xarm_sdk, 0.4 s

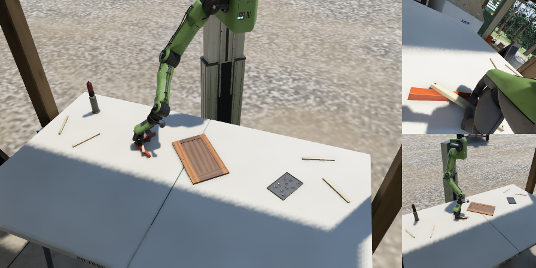R 278 -622 15, 0 -7 -100, -18 -98 7, 0, tips 18 35 106, 19 57 107, 6 44 64, -10 42 57. Base. Camera 1621 -787 1197, -71 26 -65, 35 94 -1
arm.set_servo_cartesian([278.0, -622.0, 14.9, 176.1, -0.8, -10.1])
arm.set_gripper_position(2)
arm.move_thumb(18.0, 35.4, 105.9)
arm.move_index(18.5, 56.8, 107.3)
arm.move_middle(6.4, 44.4, 64.4)
arm.move_ring(-10.3, 42.4, 56.9)
base.move(0.0, 0.0, 0.0)

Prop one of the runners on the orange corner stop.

arm.set_servo_cartesian([278.1, -622.2, 14.6, 176.0, -0.8, -10.1])
arm.set_gripper_position(41)
arm.move_thumb(18.0, 32.3, 106.9)
arm.move_index(18.5, 59.9, 107.3)
arm.move_middle(6.3, 43.9, 64.8)
arm.move_ring(-10.3, 42.1, 57.3)
base.move(-0.3, 0.0, 0.0)
